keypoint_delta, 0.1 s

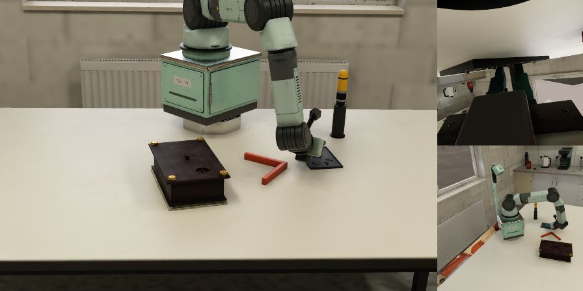R 290 687 1662, 40 51 76, -89 0 46, 17. Camera 710, 1 38 93, 100 -2 0

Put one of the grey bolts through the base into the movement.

R499502500502499499502499500
